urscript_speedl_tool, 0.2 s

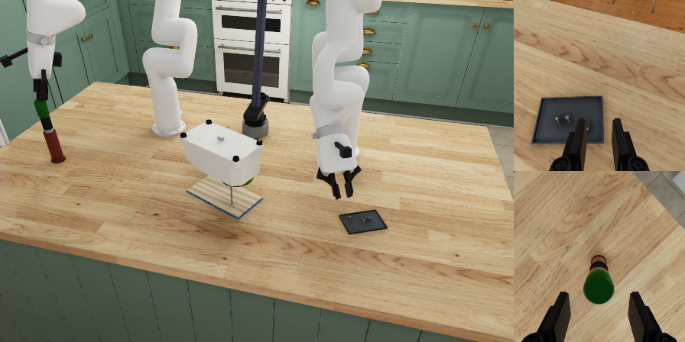R -676 556 1229, -24 96 -14, -51 0 86, 58. L 235 721 932, 18 67 -72, -98 5 -19, 26. Camera 815, 0 58 82, 100 0 0

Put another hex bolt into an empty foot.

speedl(in_tool([0.000, 0.000, 0.000, 0.00, 0.00, 0.00]), a=5) # right
rq_move(88) # right
speedl(in_tool([-0.032, -0.049, 0.068, -0.16, 0.40, 0.16]), a=5) # left
rq_move(222) # left
